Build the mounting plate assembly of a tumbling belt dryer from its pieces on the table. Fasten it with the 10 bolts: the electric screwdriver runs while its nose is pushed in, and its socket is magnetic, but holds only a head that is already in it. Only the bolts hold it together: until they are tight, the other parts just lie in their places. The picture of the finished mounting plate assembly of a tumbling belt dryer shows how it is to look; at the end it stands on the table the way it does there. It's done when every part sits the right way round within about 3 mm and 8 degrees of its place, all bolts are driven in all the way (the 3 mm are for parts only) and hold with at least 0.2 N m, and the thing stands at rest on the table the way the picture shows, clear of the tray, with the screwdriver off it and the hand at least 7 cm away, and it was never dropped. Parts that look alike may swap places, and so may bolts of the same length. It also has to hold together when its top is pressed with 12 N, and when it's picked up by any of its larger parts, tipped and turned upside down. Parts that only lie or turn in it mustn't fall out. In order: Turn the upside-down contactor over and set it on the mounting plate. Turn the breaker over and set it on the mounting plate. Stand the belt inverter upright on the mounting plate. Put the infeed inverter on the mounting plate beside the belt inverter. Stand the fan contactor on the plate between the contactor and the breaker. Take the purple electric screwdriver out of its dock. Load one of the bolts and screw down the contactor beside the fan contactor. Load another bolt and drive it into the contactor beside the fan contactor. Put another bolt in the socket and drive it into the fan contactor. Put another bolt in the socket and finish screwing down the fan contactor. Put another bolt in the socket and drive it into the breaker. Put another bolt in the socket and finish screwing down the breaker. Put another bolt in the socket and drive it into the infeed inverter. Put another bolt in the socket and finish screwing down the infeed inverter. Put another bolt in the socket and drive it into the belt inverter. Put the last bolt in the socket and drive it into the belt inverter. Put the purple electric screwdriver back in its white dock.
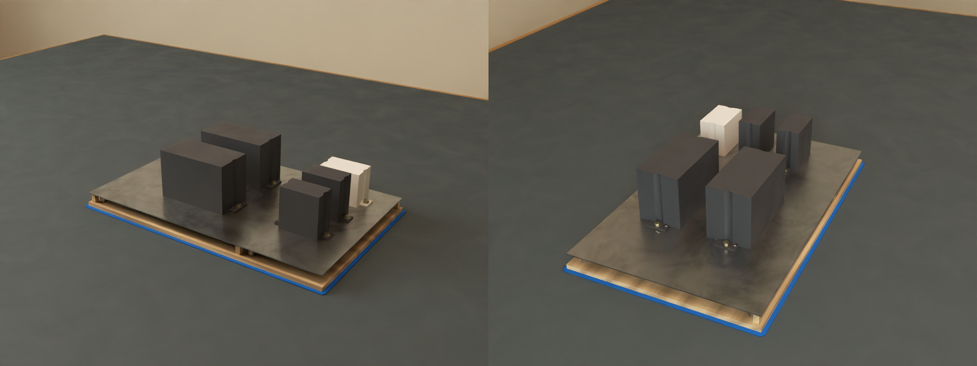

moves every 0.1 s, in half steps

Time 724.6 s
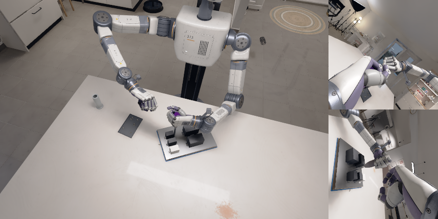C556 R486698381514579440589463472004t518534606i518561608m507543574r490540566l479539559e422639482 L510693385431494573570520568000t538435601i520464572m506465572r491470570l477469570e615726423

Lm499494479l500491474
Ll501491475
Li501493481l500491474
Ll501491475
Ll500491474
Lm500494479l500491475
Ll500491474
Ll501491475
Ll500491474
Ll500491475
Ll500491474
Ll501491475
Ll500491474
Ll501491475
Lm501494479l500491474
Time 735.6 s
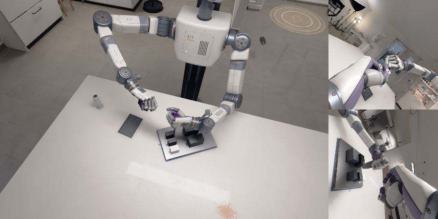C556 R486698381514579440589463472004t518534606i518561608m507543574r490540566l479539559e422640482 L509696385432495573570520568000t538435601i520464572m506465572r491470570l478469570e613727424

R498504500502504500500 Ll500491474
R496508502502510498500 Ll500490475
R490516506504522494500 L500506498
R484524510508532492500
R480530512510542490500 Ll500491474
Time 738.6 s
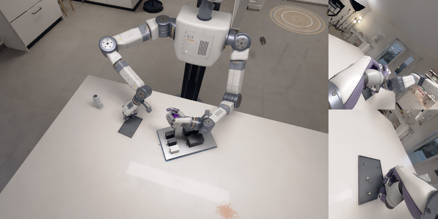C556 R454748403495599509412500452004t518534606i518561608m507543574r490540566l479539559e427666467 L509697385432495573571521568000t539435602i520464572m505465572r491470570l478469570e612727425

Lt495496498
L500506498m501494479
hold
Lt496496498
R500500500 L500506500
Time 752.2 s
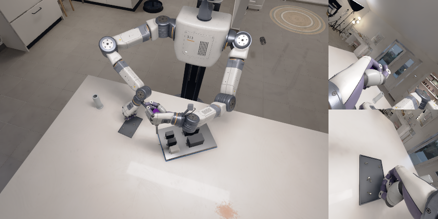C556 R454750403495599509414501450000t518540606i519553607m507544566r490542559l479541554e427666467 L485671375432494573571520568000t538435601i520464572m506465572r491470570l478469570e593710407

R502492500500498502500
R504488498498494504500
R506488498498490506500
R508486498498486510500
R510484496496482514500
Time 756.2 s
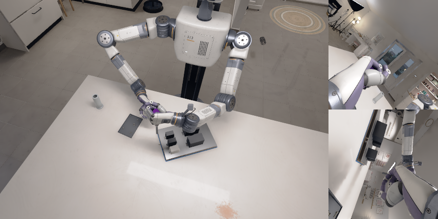C556 R479726386477527407594480471000t518540606i519553607m507544567r490542559l479541554e421668486 L485671375432494573571520568000t538435601i520464572m506465572r491470570l478469570e592710407

R510488492496470522500
R510488492494472520500
R508490492494474518500
R508492492496476516500e500490496
R506492494498480514500
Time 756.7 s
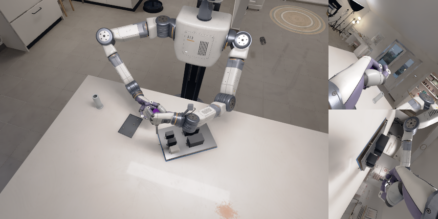C556 R482723384495521402600496494000t518540606i519553607m507544567r490542559l479541554e420664486 L485671375432494573571520568000t538435601i520464572m506465572r491470570l478469570e592710407

R504496496498486510500
R504498498498492506500
R504498498498496504500
R502498500500498502500
hold
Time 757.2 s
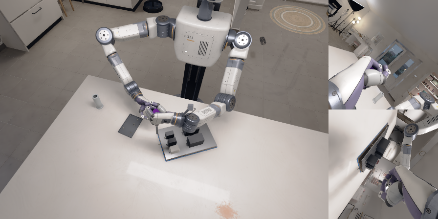C556 R483722383500520402600500500000t518540606i519553607m507544567r490542559l479541554e420663485 L485671375432494573571520568000t538435601i520464572m506465572r491470570l478469570e592709407

hold
hold
hold
hold
Rt500502499
hold
hold
hold
hold
hold
Lm499494479
hold
hold
hold
Lm500494479
hold
hold
hold
hold
hold
Li500493482
hold
hold
Li501493482
hold
hold
Lm501494479
hold
hold
hold
hold
Lm500494479
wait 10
Li502493482
hold
hold
hold
Li501493482
hold
hold
hold
hold
hold
Lt495496499
hold
hold
Lt496496498
hold
hold
R504500498
R510500494
R520502486498500502500
R528502476496502502500 Lt496496498
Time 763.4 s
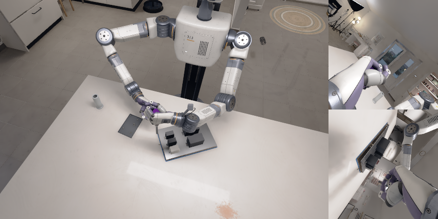C556 R484723382500519402600500500000t518540606i519553607m507544567r490542559l479541554e421663483 L485671375432494573571520568000t538435602i520464572m506466572r491470570l478469570e592709407

R536502470494502504500
R544502469494502504500 Lm499494479
R548502467494502504500
R548502467496502504500
R544502469496502504500 Lm500494479
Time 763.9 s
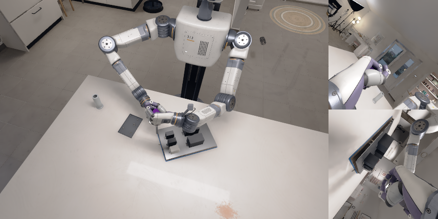C556 R495723374497515401600504498000t518540606i519553607m507544567r490542559l479541554e425670473 L485671375432494573571520568000t538435602i520464572m505466572r491470570l478469570e592709407

R540502473496502502500
R532500478496502502500e518508464
R522502486496502502500 Lt496496498
R512500492
Rt499502499
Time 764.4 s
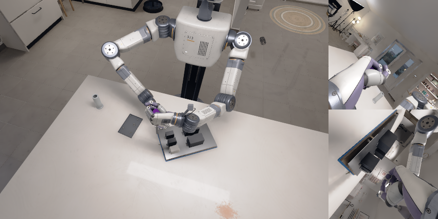C556 R502724369495512401600505496000t518540606i519553607m507544567r490542559l479541554e429673466 L485671375432494573571520568000t538435601i520464572m505466572r491470570l478469570e592710407

hold
hold
hold
hold
Li501493482
hold
hold
Rt500502499
hold
Lm501494479
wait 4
Lm500494479
Rt501502499
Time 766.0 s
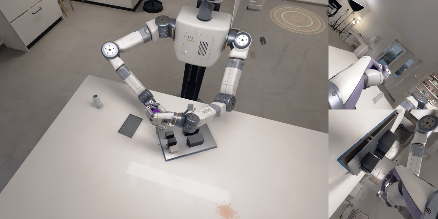C556 R502724369495512401600505496000t517540606i519553607m507544567r490542559l479541554e429673466 L485671375432494573571520568000t538435601i520464572m506466572r491470570l478469570e593710407

hold
hold
hold
R500500500
R498504498
R496508496
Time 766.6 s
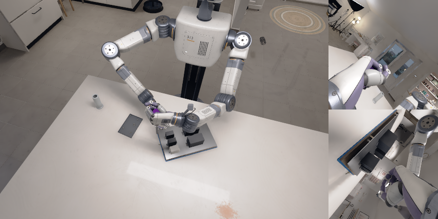C556 R502724368495512401600505496000t518540606i519553607m507544567r490542559l479541554e429673466 L485671375432494573571520568000t538435601i520464572m506466572r491470570l478469570e592710407

R492514490
R488516486
R486516484502502500500
R484510482
R484504482 Lt497496498
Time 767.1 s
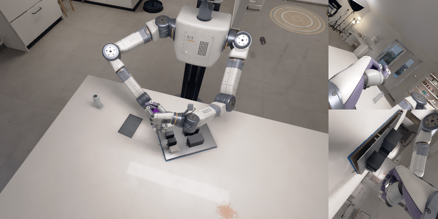C556 R499727365495512401600505495000t518540606i519553607m507544567r490542559l479541554e430675465 L485671375432494573571520568000t538435601i520464572m506466572r491470570l478469570e592710407

R484500482
R488496488
R494494492500502500500
R498494498 Lt496496498
R502494500
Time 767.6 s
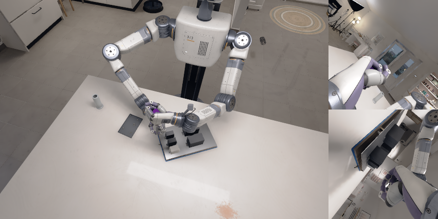C556 R497727362494513401600505494000t518540606i519553607m507544567r490542559l479541554e430674464 L485671375432494573571520568000t538435601i520464572m506466572r491470570l478469570e593710407

hold
R500496500
R500496500
hold
hold
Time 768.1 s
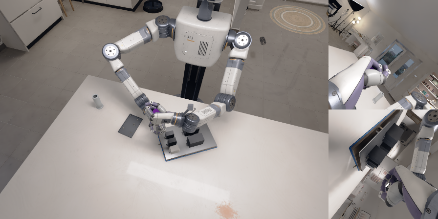C556 R497726362494513401600505494000t518540606i519553607m507544567r490542559l479541554e430674464 L485671375432494573571520568000t538435601i520464572m506466572r491470570l478469570e592710407

R500500500
hold
hold
Lm499494479
hold
hold
Lm500494479
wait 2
Rt500504498i501495497l500500499
R500498500t500505497i501494496m500500498r500500498l500500498
hold
R500496500m500500497r500501498l500501498
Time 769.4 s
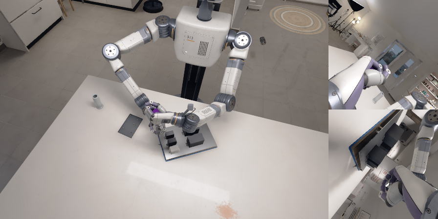C556 R497726362494513401600505494000t518540606i519553607m507544565r490542558l479541552e430674464 L485671375432494573571520568000t538435601i520464572m505466572r491470570l478469570e592710407

Rm500501498r500501498
hold
hold
R500502500 Lt495496499
Li500493483
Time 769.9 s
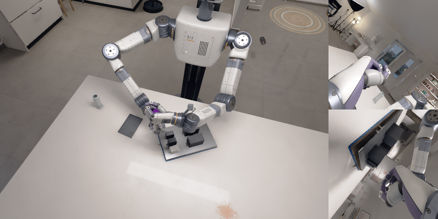C556 R497725362494512401600505494000t518540606i519553607m507545563r490543556l478542551e430674464 L485671375432494573570520568000t538435602i520464572m505466572r491470570l478469570e592710407

hold
Lt496496498
hold
Li501493483
Lm501494479
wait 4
Rt501506498
Lm500494479
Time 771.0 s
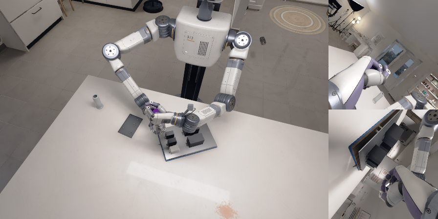C556 R497726362494513401600505494000t517540606i519553607m507545563r490543556l478542551e430674464 L485671375432494573571520568000t538435602i519464572m506466572r491470570l478469570e592710407

hold
Rt501505497i501497499 Li502493483
Rt500504497m500499501r500500501l500500501
Rt501505497
hold
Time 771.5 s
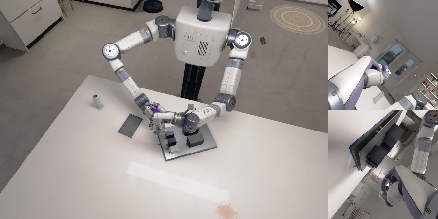C556 R497726362494513401600505494000t518541606i520551607m507544564r490543557l478542552e430674464 L485671375432495573571520568000t538435602i520464572m505466572r491470570l478470570e593709407

Rt501506497i500496498l501500500
Rm500501499r500500499
Rl500500499
hold
hold
hold
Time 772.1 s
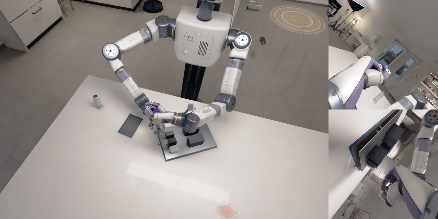C556 R497726362494513401600505494000t518541606i519552607m507545563r490543556l478542551e430674464 L485671375432495573571520568000t538435602i520464572m505466572r491470570l478470570e593709407

Li501493482
hold
hold
hold
hold
Lt497496497
hold
hold
hold
hold
Lt496496499
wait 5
R500500500t501504497i501497498
Rt500499499i500502500m499500503r500499504l501499503
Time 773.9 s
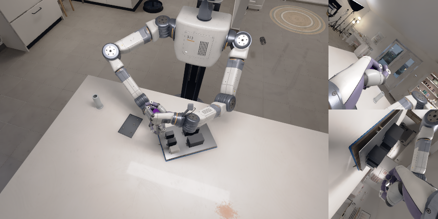C556 R497726362494513401600505494000t518541606i519552607m507545563r490543556l478542551e430674464 L485671375432495573571520568000t538435601i520465572m506466572r491470570l478470570e593709407

Rt500493502i499508501m499497508l501497505
Rt500492501i499510501m500499508r500498507l500498504 Ll500490475
Rt500493501i499508501m500500504
Rm500500502r500499505l500500502
Ri499501500m500500503r500500502
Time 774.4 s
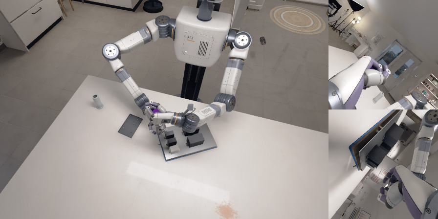C556 R497726362494513401600505494005t518532607i518562608m506543571r490540565l478539557e430674464 L485671375432494573571520568000t538435601i520465572m506466572r491470570l478470570e592710407

Rr500500502
Rl501500502
hold
R500502500l500500502 L500496500
R500504502l500500501e502496496 L500492500
R500508504 L506486500
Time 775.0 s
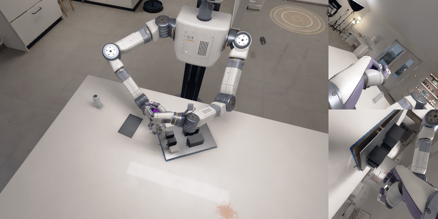C556 R497726362494513401600505494006t518532607i518562608m506544574r490540566l479539560e430674464 L485670375432494573571520568000t538435601i520465572m506466572r491470570l478470570e592709407

R500508508 L516482500
R502508514500502498500 L536486500i500493483
R500500518502506498500 L560496499m499494479
R498488518506514496500t500502499i500499500r500500499 L582512499
R496476514512524494500t500504498i500496499m500500498r500500498l500500498 L594522499
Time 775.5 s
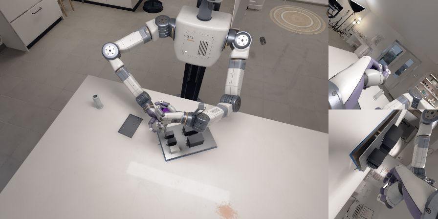C556 R496726365487516402599503488005t518533606i518562608m506544574r490540566l479539560e429674466 L498670374431494572570520568000t538435601i519464572m505466572r491470570l478470570e601712407

R494466508516534492500t500506497i501494498m500500497r500500497 L592532501e574530521
R490462502520540490500t500505498i501495498m500500497r500500497l501500497 L582538501i501493483
R484460498526544490500t500498501i500502501m500500502r500500502l500500502 L562546501
R480458496528544490500m500500502r500500502l500500502e517420458 L538554498m500494479
R480458496532538490500m500500502 L514558498e508520522
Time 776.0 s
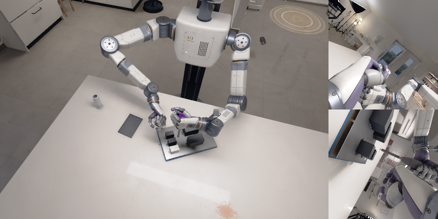C556 R492717366458536417589501455002t518534606i518560608m507544573r490540566l479539559e431660460 L514682374431494572570520568000t538435601i519464572m505466572r491470570l478470570e615719413

R476458496538528490500m500500502r500500501 L502556498498500500500
R476452494546518491500 L496546500
R478456496550510491500 L494542502
R484458494546504491500 L496526500
R488468496536500490500e554380493 L500514498t496495498
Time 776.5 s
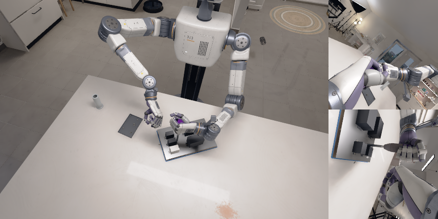C556 R486708365454566441585514449003t518534606i518561608m507543575r490540566l479539559e438632456 L514692374431494572570521568000t538435601i519464572m505466572r491470570l478470570e613722417

R490476498528500492500 L500506500
R488480498526500494500e568406491
R488480498524502494500e564426491 L498502502
R486478494522502496500e544450495 L500502500i502493483
R490482496520502496500 L500500500
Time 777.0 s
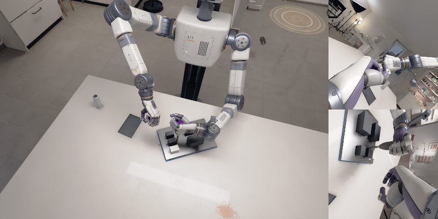C556 R483703365457579456585520452003t518534606i518561608m507543575r490540566l479539559e452611454 L514693374431494572570521568000t538435602i520464572m505466572r491470570l478470570e613723417

R492488496518500496500e494508500 Lm501493480
R494488498518498494500
R494488500518498494500
R494488502516498496500
R496492500510500498500 Li501493483
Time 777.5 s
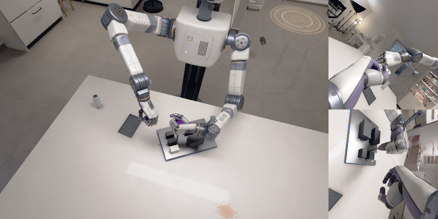C556 R482700365460586468587524456003t518534606i518561608m507543575r490540566l479539559e447616455 L513693374431494572570521568000t538435602i520464572m506466572r491470570l478470570e613723417

hold
Lm500493480
hold
R500500502
hold
hold
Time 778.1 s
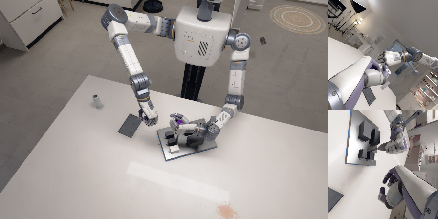C556 R482700365460586469587524456003t518534606i518561608m507543575r490540566l479539559e447617455 L514693374431494572570521568000t538435602i520464572m506466572r491470570l478470570e613723417

hold
Lt496494497l499490476
hold
Lm499493480
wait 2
Ll499490475
hold
Ll500490475
Lm500493480
hold
Lt496495497
hold
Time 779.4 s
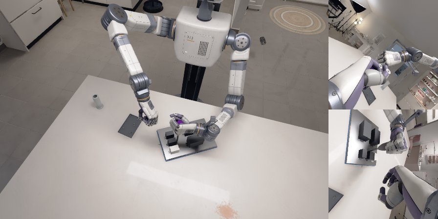C556 R482700365460586469587524456003t518534606i518561608m507543575r490540566l479539559e447617455 L514693374431494572570521568000t538435602i520464572m505466572r491470570l478470570e613723417

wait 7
Li501493483
hold
hold
hold
hold
hold
hold
Lm501493480
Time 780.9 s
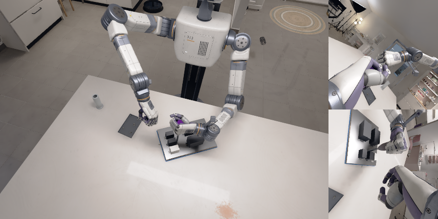C556 R482700365460586469587524456003t518534606i518561608m507543575r490540566l479539559e447617455 L514693374431494572570521568000t538435601i520464572m506466572r491470570l478470570e613723417

hold
hold
hold
Lm500493480
hold
Lt496496498
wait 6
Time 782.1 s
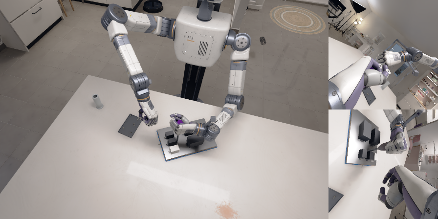C556 R482700365460586469587524456003t518534606i518561608m507543575r490540566l479539559e447617455 L514693374431494572570521568000t538435601i520464572m506466572r491470570l478470570e613723417

hold
hold
Ll500489475
Lm499493480
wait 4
Ll500490475
Lt497496498
L498500500
L494500498m500493481
